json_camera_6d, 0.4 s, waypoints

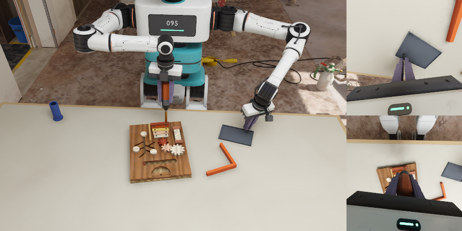R -32 -71 1299, -1 75 66, 98 13 -13, 33. L 339 51 1374, -10 56 83, -94 22 -26, 6. Base. Camera 975, 0 -75 -66
{"right": {"position": [-0.032, -0.071, 1.299], "rotation": [0.186, -0.648, 0.739, 0.982, 0.130, -0.134], "gripper": 0.033}, "left": {"position": [0.339, 0.051, 1.374], "rotation": [0.325, 0.802, -0.502, -0.941, 0.220, -0.259], "gripper": 0.006}, "base": [0.000, 0.000, 0.000]}

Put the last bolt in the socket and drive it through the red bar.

{"right": {"position": [-0.033, -0.072, 1.299], "rotation": [0.202, -0.642, 0.740, 0.979, 0.139, -0.146], "gripper": 0.023}, "left": {"position": [0.340, 0.055, 1.372], "rotation": [0.197, 0.790, -0.581, -0.979, 0.125, -0.163], "gripper": 0.015}, "base": [0.000, 0.000, 0.000]}
